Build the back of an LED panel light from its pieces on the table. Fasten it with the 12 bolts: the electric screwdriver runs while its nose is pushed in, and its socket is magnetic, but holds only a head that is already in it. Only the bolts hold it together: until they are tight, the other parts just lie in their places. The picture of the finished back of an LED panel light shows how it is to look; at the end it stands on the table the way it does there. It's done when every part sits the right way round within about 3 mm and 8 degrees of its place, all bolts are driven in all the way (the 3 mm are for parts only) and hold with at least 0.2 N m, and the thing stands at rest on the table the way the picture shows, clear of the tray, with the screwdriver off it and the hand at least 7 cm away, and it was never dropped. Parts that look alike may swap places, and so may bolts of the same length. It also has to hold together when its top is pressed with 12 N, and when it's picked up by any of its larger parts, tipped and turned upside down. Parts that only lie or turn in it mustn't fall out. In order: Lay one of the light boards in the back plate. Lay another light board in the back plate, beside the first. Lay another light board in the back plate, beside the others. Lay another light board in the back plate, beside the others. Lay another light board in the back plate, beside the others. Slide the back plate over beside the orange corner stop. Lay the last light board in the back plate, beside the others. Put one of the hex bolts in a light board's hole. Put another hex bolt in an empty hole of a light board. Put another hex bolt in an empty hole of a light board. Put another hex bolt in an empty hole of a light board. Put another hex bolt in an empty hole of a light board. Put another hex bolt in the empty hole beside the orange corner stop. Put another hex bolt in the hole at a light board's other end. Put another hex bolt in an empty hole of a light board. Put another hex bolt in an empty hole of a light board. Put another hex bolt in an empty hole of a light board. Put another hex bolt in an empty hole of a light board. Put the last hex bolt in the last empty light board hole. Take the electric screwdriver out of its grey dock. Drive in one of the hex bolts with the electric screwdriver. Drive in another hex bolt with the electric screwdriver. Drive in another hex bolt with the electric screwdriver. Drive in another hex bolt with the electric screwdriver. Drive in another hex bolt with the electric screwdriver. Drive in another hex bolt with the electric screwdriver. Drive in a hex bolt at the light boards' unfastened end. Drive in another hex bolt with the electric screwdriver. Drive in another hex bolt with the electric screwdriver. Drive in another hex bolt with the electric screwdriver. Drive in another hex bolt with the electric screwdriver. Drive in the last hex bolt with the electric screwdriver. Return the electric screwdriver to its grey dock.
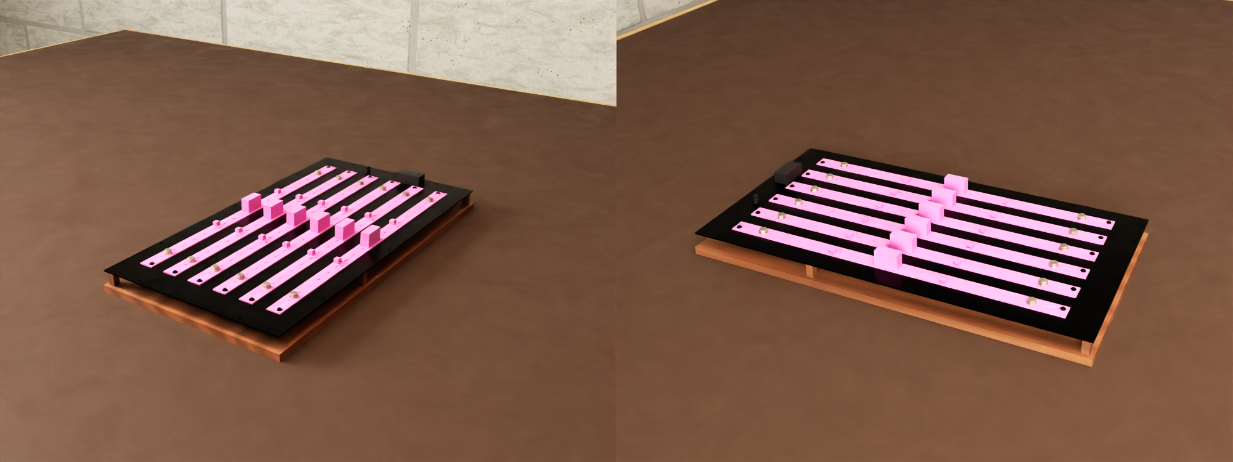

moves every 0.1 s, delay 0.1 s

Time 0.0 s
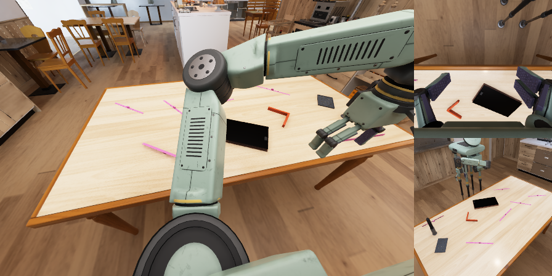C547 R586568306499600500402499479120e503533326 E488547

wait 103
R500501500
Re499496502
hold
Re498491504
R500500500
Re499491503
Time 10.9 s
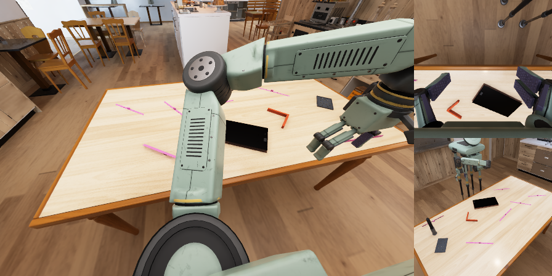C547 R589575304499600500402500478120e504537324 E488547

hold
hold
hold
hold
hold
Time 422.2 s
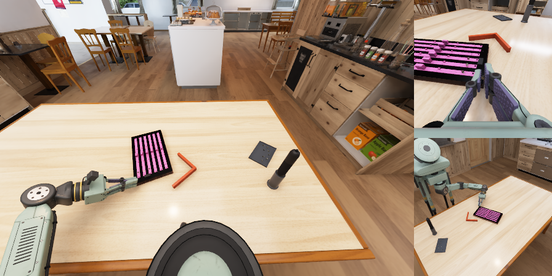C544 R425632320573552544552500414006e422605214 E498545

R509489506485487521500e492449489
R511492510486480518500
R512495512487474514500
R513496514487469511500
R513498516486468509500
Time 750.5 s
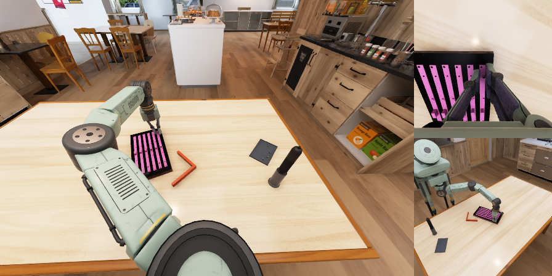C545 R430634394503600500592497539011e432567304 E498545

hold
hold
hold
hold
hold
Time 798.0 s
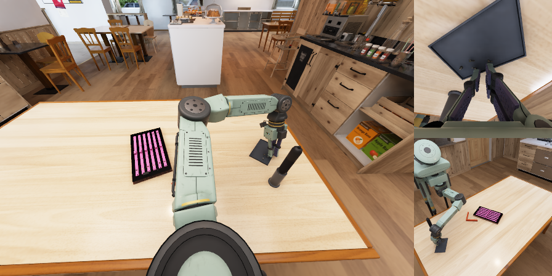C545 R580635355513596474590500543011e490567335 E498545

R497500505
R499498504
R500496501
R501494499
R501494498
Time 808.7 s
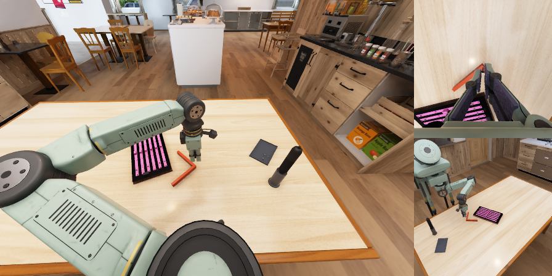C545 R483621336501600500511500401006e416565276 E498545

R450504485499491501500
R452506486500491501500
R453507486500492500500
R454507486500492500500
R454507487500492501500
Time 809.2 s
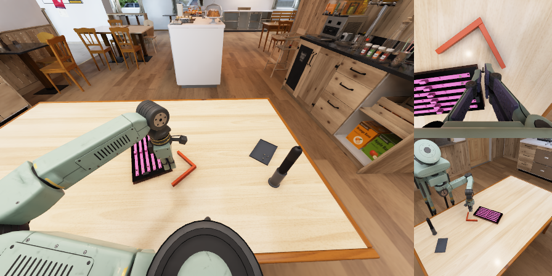C545 R457624328501600500527500404006e410569251 E498545

R453508488499492501500
R451509489499491500500
R451509489500492500500
R453509488500492501500
R462509489500493501500
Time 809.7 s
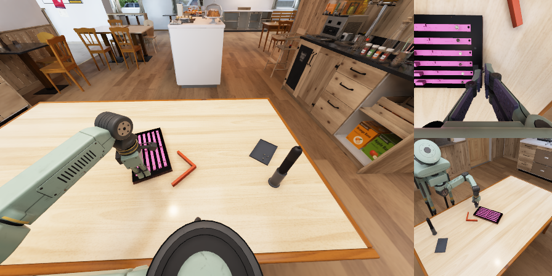C545 R431628322501600500542499409006e410573235 E498545

R471509491500495501500
R482508494
R492506497500499501500
hold
hold
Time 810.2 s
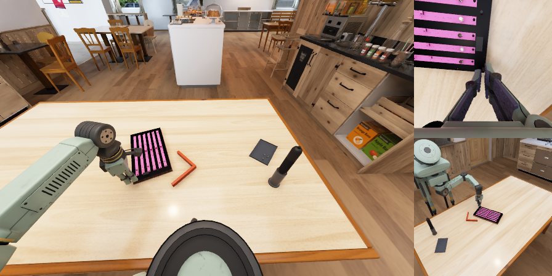C545 R422632319500600500546500411006e411575230 E498545

hold
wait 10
R500501500
R501502501
R500502501
R499502501
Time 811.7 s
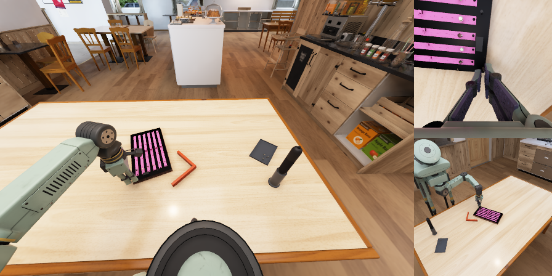C545 R423632319500600499546500411006e411575230 E498545

R499502500
R499502499
hold
R500501499
hold
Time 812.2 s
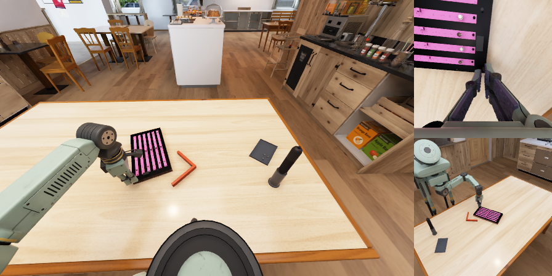C545 R422633319500600500546500411006e411575230 E498545

R500502500
R500502500
R500502500
R500500500
hold
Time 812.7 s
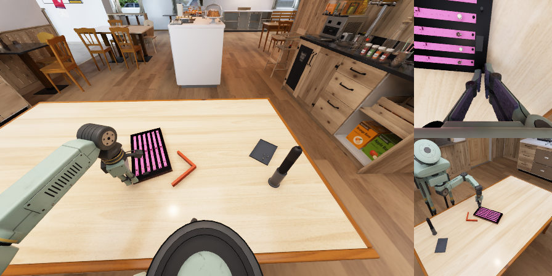C545 R422634319500600500546500411006e411576230 E498545

hold
hold
hold
hold
hold
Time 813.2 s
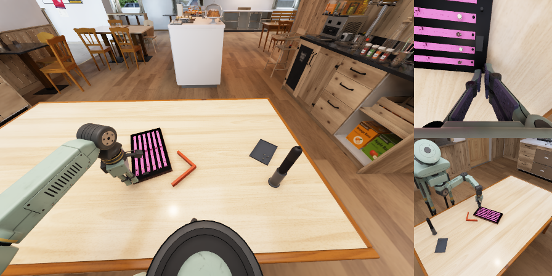C545 R422634319500600499546500411006e411576230 E498545

hold
R500500500500500500504
R500500499
hold
hold
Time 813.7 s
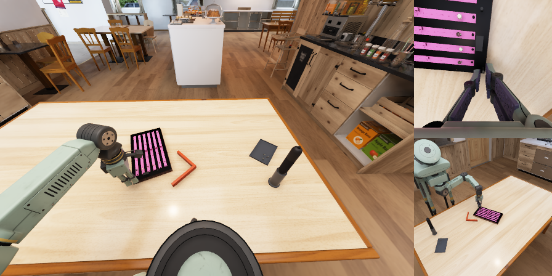C545 R422634319500600499546500411010e411576230 E498545

R500500500500499500505
R500500500500499499500
R500499501501500498500
R499497501503501494500
R499496500506502489500
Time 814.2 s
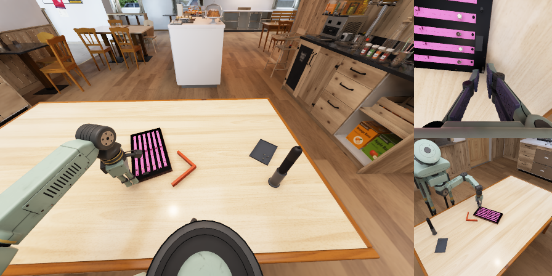C545 R422634319502600501546500411015e411577229 E498545

R500498499509502483500
R500499499511502478500
R500500499512503474500
R500500500512503474500
R500501500512502474500
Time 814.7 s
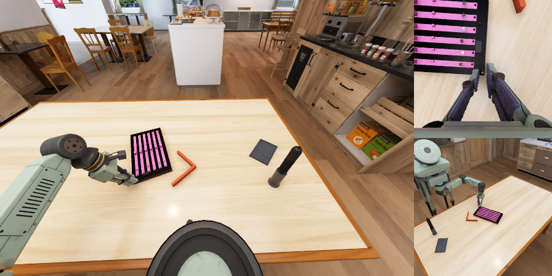C545 R422633319539590517542499409015e414594220 E498545

R499501500512502474500
R498502499512502474500
R498502500511502475500
R498503499511501475500
R498503499510500476500
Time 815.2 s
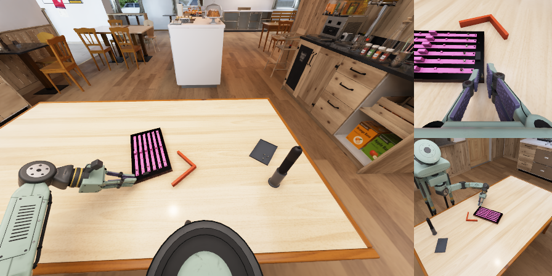C545 R421633319577556532538500408015e419614221 E498545

R499503499508500481500
R499502500505500487500
R500500501502500493500
R500500500
hold
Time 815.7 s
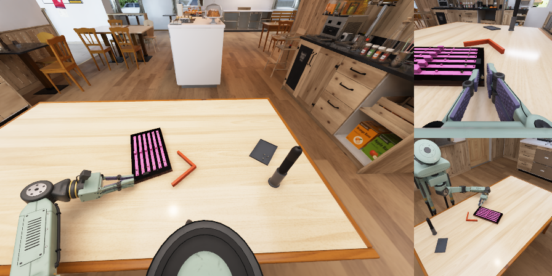C545 R421634318588530537539499408015e422622224 E498545

hold
hold
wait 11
R500501500500499500496
R500502500500496500500
R500502500500493499500
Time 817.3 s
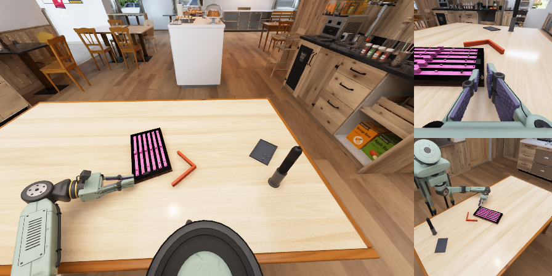C545 R421634318587531538540499408011e422623223 E498545

R501501501500492500500
R501501501500494500500
R500502500
R500501500500499500500
hold
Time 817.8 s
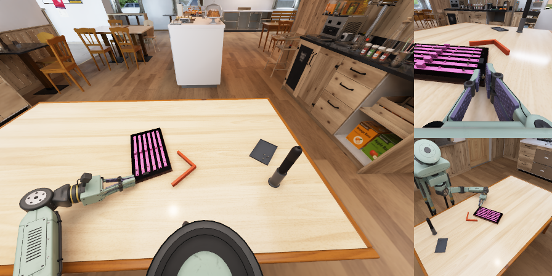C545 R421635319583530546549499413011e425625219 E498545

hold
R500500500500500500496
hold
hold
hold
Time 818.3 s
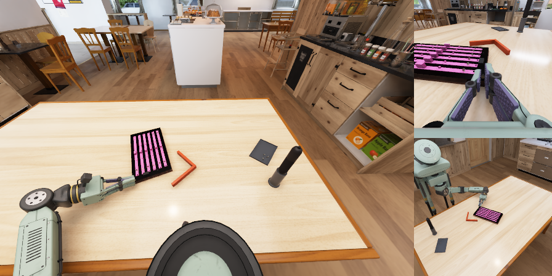C545 R421635318583531546549499413007e425625218 E498545

R499500500500500500497
hold
hold
hold
hold
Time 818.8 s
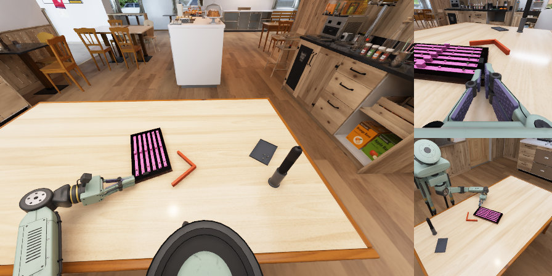C545 R421635318583531546549499413006e425625219 E498545

hold
hold
hold
hold
hold
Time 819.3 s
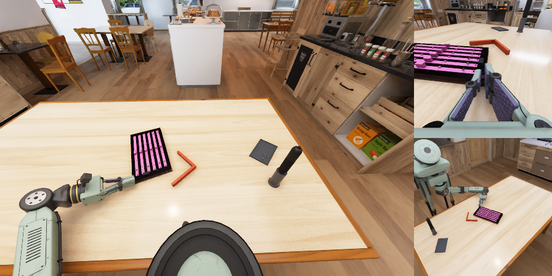C545 R421635318583531546549499413006e425625219 E498545

hold
R500500500500500500505
R500500500500500500504
hold
hold
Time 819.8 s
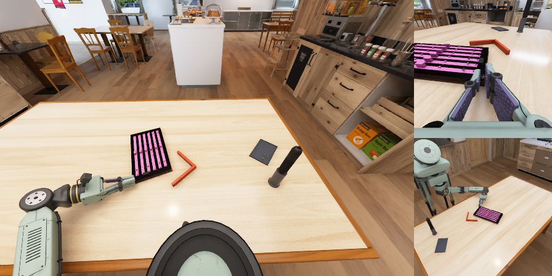C545 R421635318583531546549499413010e425625219 E498545

R500500500500500500505
hold
R500498500
hold
hold
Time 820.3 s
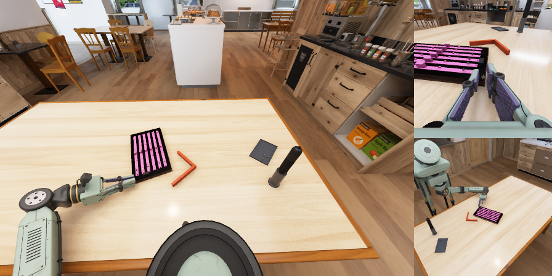C545 R421635318583531546549499413015e425625219 E498545

hold
hold
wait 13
R500500500500500500496
R500500500500501500500
R500500500500502500500
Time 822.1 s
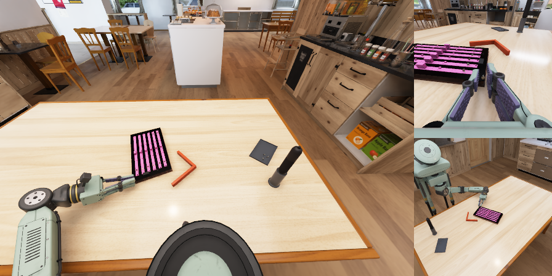C545 R421635318583531546549499413012e425625219 E498545

R500501500500503500500
hold
R500501500
hold
R500501500500500500495
hold
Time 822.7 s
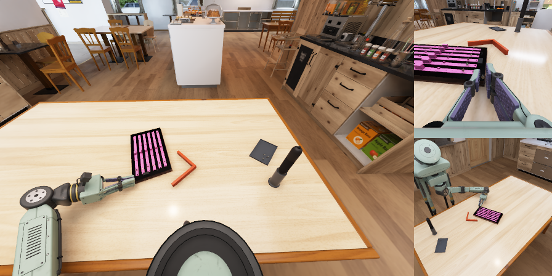C545 R421635318585531544546499411011e424624220 E498545

hold
hold
hold
hold
hold
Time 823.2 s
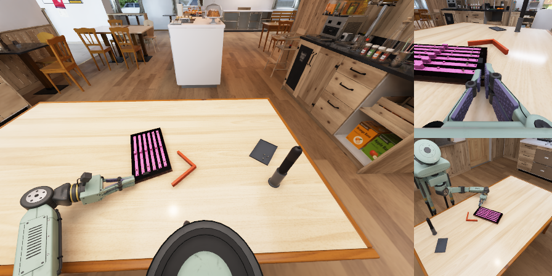C545 R421635318585531544546499411006e424624220 E498545

hold
hold
hold
hold
hold
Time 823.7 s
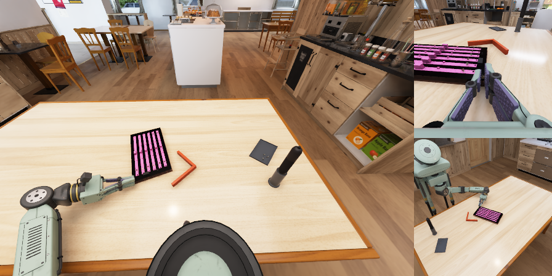C545 R421635318585531544546499411006e424624220 E498545

hold
hold
hold
hold
R501498500499500501500
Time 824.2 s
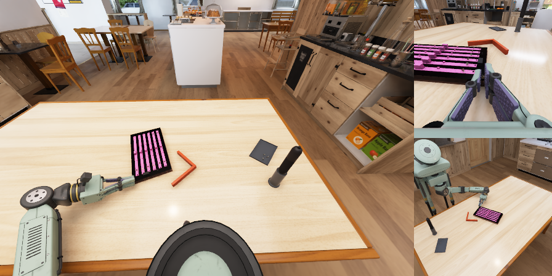C545 R421635318585531544546499411006e424624220 E498545

R501496500498499504500
R502493500495498510500
R503489500492498516500
R504486502489497521500
R503484506487495524500
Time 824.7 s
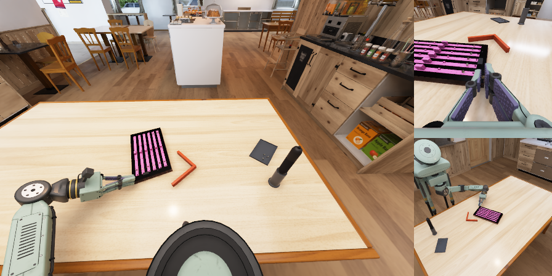C545 R422632319576549542548499413006e421614216 E498545

R502486516486490522500
R502489526486485518500
R501492535487479514500
R499493542489474512500
R499495547489472510500
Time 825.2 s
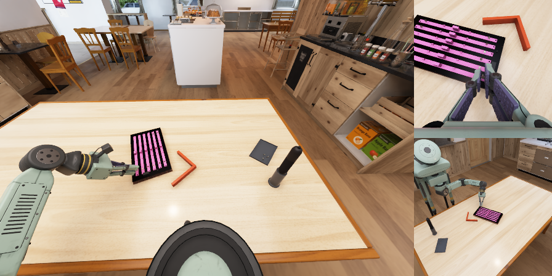C545 R423625331542581540570498429006e413592221 E498545

R498496549488471508500
R497498548487472506500
R496501548487472505500
R497504549486472504500
R498504549486471503500
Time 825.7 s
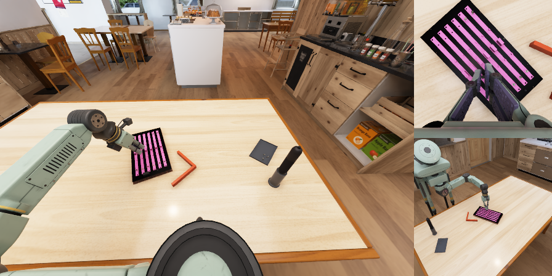C545 R422624355514593534595497469006e409573244 E498545

R497505549486471501500
R495507549486471499500
R494510545486474498500
R495512541488477497500
R498511529492483498500
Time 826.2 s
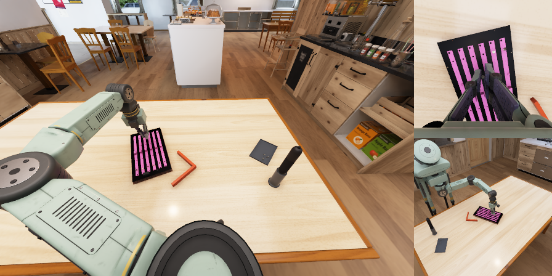C545 R420628383502600508597496525006e422567291 E498545

R499508516495489499500
R499505506
R499503502500498500500
hold
hold
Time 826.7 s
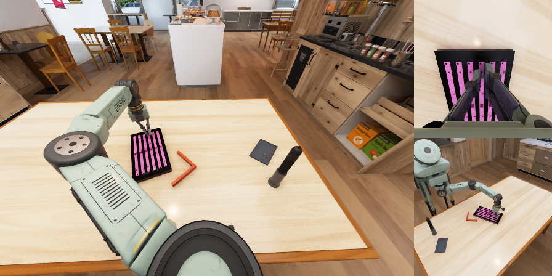C545 R419631389503600502592496539006e427569298 E498545

hold
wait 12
R500501500
R500503500
R499504501
R499503501
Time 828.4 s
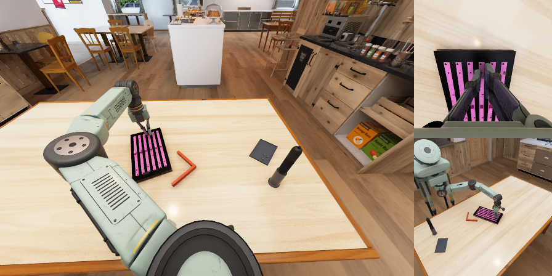C545 R419632389503600502592496539006e427569298 E498545

R499502501
R499501500
hold
R499500500
hold
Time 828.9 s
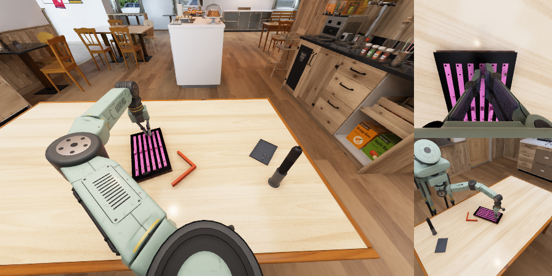C545 R419632389503600503592496539006e427570299 E498545

hold
R500500500500499500500
hold
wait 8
R500501499501500501500
R500501499502500502500
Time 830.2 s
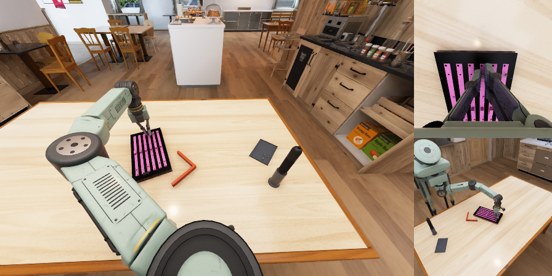C545 R418632390503600503592496539006e427569298 E498545

hold
hold
hold
hold
R500500499
hold
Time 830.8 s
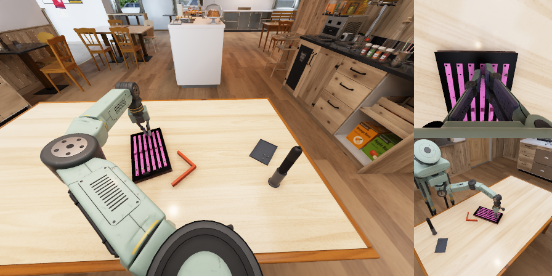C545 R418632389501600504592497539006e426569297 E498545

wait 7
R500500501
hold
R501501500
R501502500
hold
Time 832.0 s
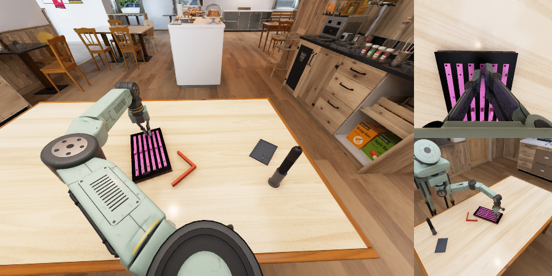C545 R419633389501600504592497539006e426569297 E498545

R500501500
R500502500
R500503500
R501503501
R500502501
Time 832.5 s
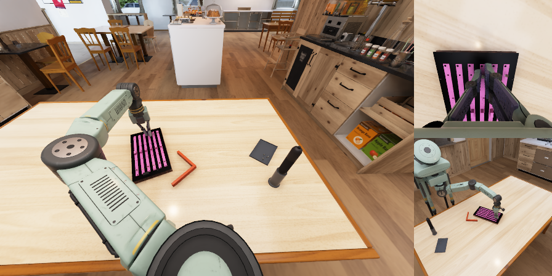C545 R419634389501600504592497539006e426570297 E498545

R500502500
hold
R500500500
hold
hold
